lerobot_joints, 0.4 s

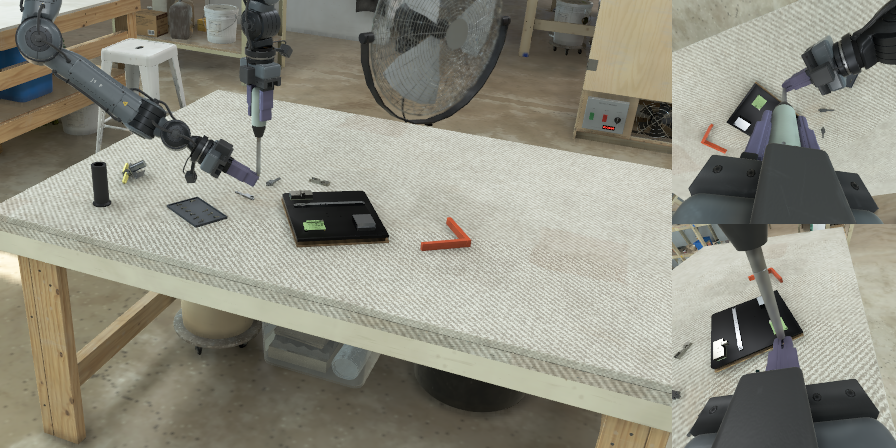R joints 13 25 -67 74 9 0 30, 451 -12 914, 63 62 -46, 70 -71 0, 2. L joints 86 4 -115 82 -65 0 78, 461 0 1082, 0 0 -100, -100 0 0, 35. Torso joints 682. Base. Camera 1841 -1016 1663, -65 61 -45, 66 75 6
{"right_j1.pos": 12.9, "right_j2.pos": 25.3, "right_j3.pos": -66.7, "right_j4.pos": 74.5, "right_j5.pos": 8.8, "right_j6.pos": -0.1, "right_j7.pos": 29.9, "right_grip.pos": 2, "left_j1.pos": 86.4, "left_j2.pos": 4.3, "left_j3.pos": -115.1, "left_j4.pos": 81.8, "left_j5.pos": -64.9, "left_j6.pos": 0.0, "left_j7.pos": 78.4, "left_grip.pos": 37, "t1.pos": 681.6, "forward.pos": 0.0, "left.pos": 0.0, "turn_left.pos": 0.0}

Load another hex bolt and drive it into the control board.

{"right_j1.pos": 12.6, "right_j2.pos": 25.2, "right_j3.pos": -67.5, "right_j4.pos": 75.0, "right_j5.pos": 11.2, "right_j6.pos": -1.2, "right_j7.pos": 30.3, "right_grip.pos": 0, "left_j1.pos": 86.3, "left_j2.pos": 4.4, "left_j3.pos": -115.2, "left_j4.pos": 81.9, "left_j5.pos": -64.7, "left_j6.pos": -0.3, "left_j7.pos": 78.4, "left_grip.pos": 0, "t1.pos": 682.0, "forward.pos": 0.0, "left.pos": 0.0, "turn_left.pos": 0.0}
